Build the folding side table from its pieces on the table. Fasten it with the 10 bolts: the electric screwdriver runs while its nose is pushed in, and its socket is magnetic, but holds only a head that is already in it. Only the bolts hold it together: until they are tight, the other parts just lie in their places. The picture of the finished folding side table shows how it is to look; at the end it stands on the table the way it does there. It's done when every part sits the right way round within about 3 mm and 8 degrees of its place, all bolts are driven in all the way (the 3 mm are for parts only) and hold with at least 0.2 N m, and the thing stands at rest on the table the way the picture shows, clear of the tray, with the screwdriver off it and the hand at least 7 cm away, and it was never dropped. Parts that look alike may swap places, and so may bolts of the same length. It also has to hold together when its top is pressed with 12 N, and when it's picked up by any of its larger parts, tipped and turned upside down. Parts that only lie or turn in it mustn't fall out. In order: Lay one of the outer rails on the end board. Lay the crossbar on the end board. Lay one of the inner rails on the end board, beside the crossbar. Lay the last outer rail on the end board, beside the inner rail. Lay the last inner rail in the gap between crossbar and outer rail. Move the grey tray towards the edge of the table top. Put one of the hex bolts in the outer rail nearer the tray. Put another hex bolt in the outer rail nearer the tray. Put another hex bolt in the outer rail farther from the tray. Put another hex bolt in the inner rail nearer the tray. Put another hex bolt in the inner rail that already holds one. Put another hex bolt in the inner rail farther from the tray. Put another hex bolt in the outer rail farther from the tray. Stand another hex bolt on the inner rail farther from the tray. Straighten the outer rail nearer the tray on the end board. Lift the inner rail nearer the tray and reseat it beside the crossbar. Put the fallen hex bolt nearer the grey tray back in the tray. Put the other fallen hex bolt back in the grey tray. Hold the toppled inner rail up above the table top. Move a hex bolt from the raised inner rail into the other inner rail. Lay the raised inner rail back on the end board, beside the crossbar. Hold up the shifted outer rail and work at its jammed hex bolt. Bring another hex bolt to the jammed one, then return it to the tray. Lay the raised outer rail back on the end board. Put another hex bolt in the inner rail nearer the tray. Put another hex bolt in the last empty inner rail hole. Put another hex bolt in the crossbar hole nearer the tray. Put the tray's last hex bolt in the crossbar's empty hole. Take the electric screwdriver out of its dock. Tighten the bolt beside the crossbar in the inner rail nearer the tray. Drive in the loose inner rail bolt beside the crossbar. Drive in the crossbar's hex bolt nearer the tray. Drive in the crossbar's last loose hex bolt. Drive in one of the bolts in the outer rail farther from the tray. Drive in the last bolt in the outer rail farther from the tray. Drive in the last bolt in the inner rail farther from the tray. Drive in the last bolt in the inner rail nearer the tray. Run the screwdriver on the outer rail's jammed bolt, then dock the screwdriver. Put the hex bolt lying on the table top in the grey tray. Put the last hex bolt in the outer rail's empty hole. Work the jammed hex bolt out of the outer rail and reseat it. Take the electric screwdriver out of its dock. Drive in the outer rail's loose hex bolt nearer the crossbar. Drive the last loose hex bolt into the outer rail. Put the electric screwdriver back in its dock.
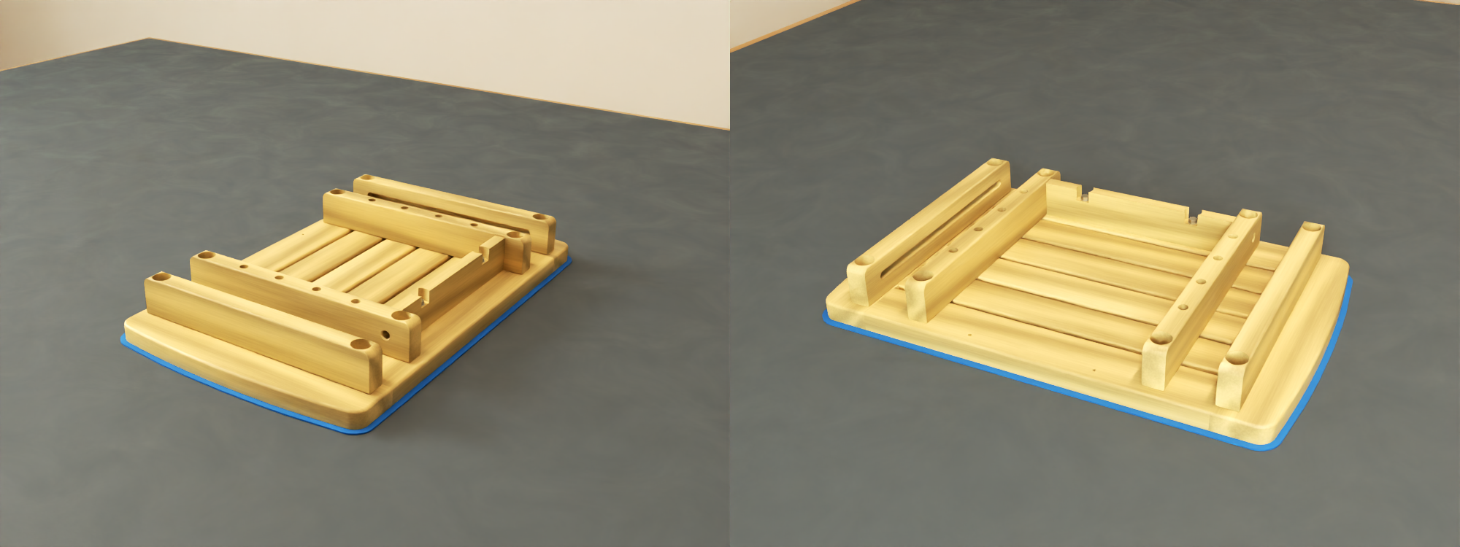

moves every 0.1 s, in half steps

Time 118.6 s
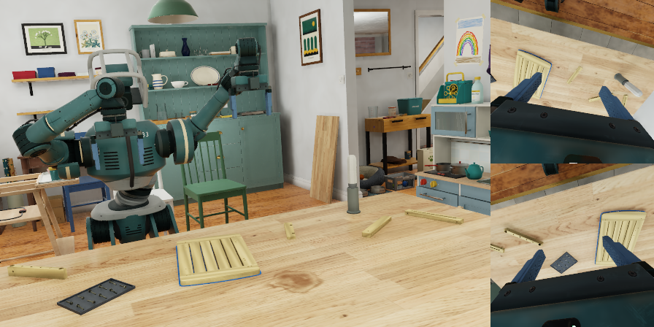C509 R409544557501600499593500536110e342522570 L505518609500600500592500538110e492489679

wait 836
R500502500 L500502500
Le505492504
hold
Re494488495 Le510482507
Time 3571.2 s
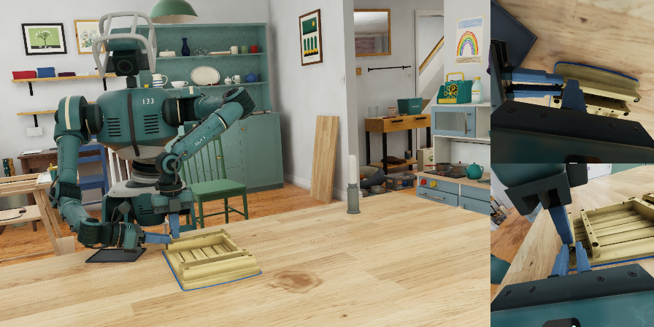C509 R438600555590529533535501406014e348572598 L442599558500600500594500535000e496507596

hold
hold
hold
hold
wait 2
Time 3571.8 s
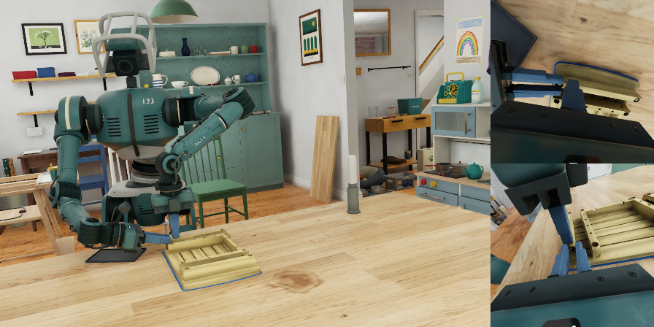C509 R438600555590529533535501406014e348572598 L442599558500600500594500535000e496507596

hold
hold
hold
hold
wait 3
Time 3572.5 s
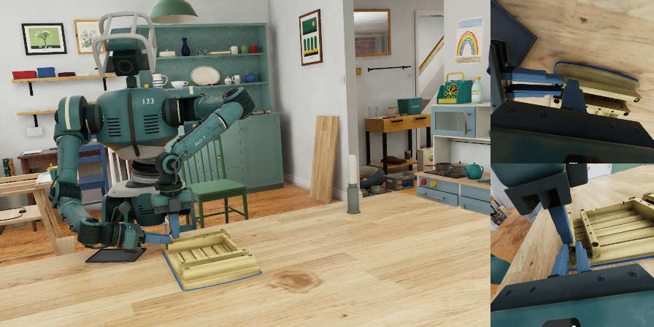C509 R438600555590529533535501406014e348572598 L442599558500600500594500535000e496507596

hold
hold
hold
hold
hold
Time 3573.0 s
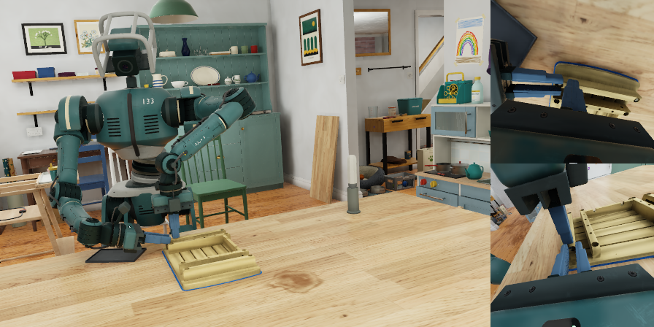C509 R438600555590529533535501406014e348572598 L442599558500600500594500535000e496507596

hold
hold
hold
hold
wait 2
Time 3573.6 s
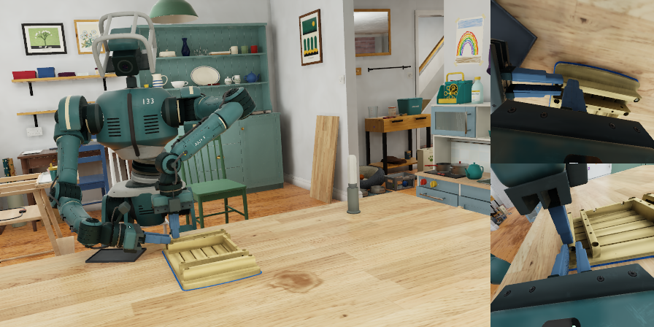C509 R438600555590529533535501406014e348572598 L442599558500600500594500535000e496507596

hold
hold
hold
hold
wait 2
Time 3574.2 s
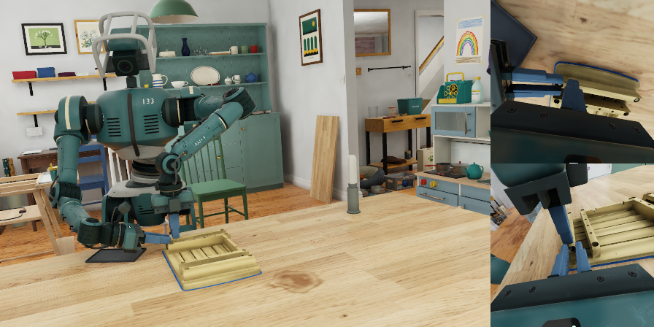C509 R438600555590529533535501406014e348572598 L442599558500600500594500535000e496507596

hold
hold
hold
hold
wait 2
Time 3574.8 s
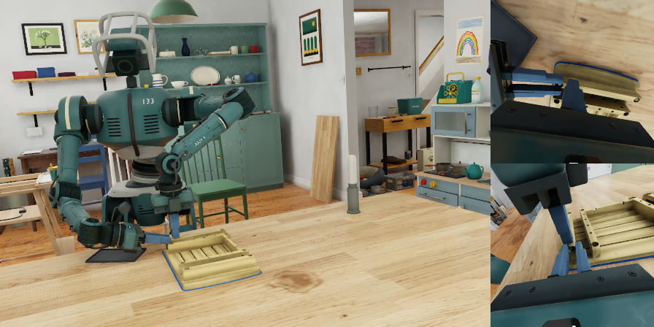C509 R438600555590529533535501406014e348572598 L442599558500600500594500535000e496507596

hold
hold
hold
hold
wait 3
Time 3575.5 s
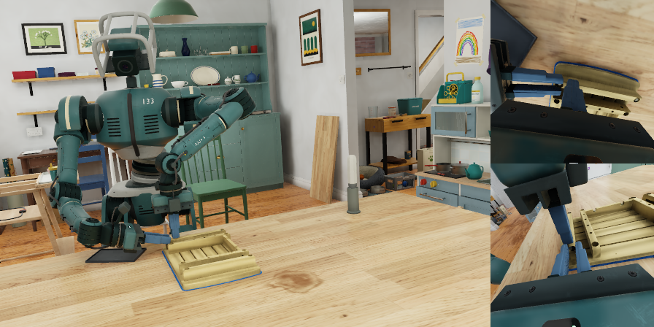C509 R438600555590529533535501406014e348572598 L442599558500600500594500535000e496507596

hold
hold
hold
hold
hold
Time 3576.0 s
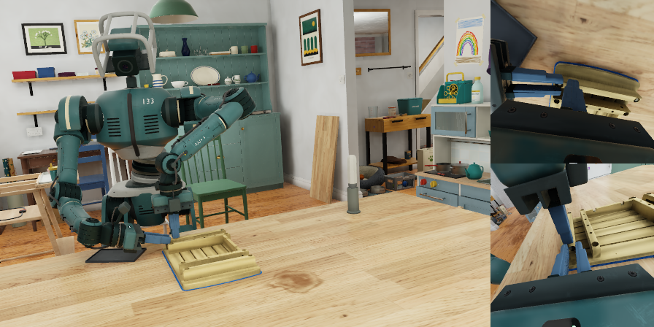C509 R438600555590529533535501406014e348572598 L442599558500600500594500535000e496507596

hold
hold
hold
hold
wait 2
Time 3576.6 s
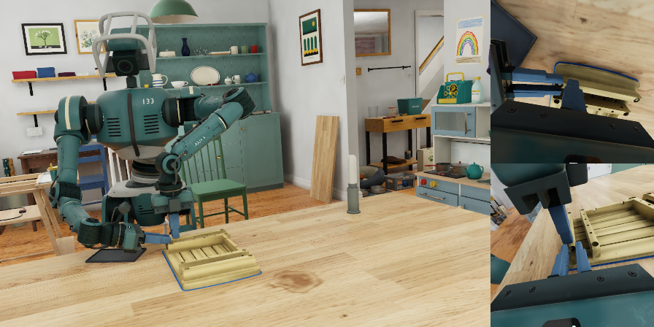C509 R438600555590529533535501406014e348572598 L442599558500600500594500535000e496507596

hold
hold
hold
hold
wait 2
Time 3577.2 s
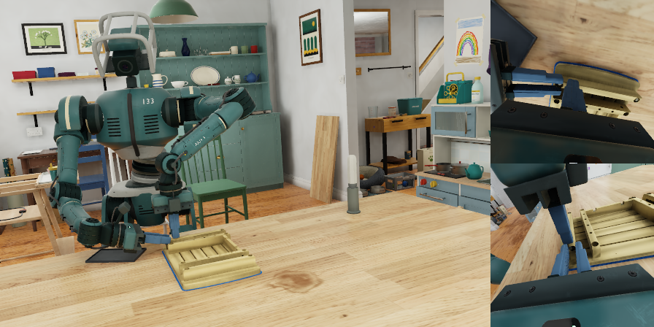C509 R438600555590529533535501406014e348572598 L442599558500600500594500535000e496507596

hold
hold
hold
hold
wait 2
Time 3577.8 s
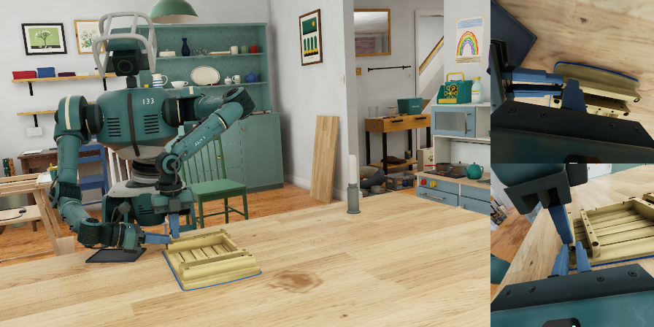C509 R438600555590529533535501406014e348572598 L442599558500600500594500535000e496507596

R494512501500500503515
R496512499500500503510
R497510500
hold
